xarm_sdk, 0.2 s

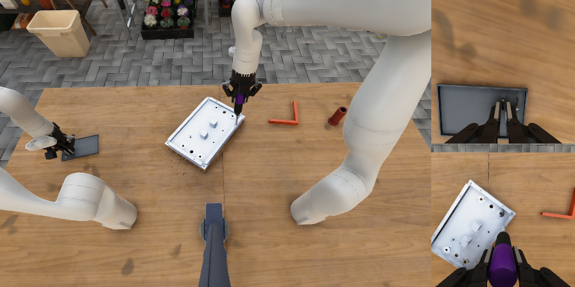R 419 -101 225, 2 1 -100, 1 -100 -1, 31. L 329 602 31, 0 0 -100, -29 96 0, 8. Camera -94 -2 808, 49 -1 -87, -2 -100 0
right.set_servo_cartesian([418.6, -101.4, 224.8, -179.7, -1.2, 0.4])
right.set_gripper_position(305)
left.set_servo_cartesian([329.1, 602.4, 30.8, -180.0, 0.1, -163.1])
left.set_gripper_position(80)

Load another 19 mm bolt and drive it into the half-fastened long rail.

right.set_servo_cartesian([418.3, -101.5, 220.8, -179.5, -1.3, 0.1])
right.set_gripper_position(5)
left.set_servo_cartesian([329.0, 602.4, 25.8, -180.0, 0.1, -162.9])
left.set_gripper_position(90)
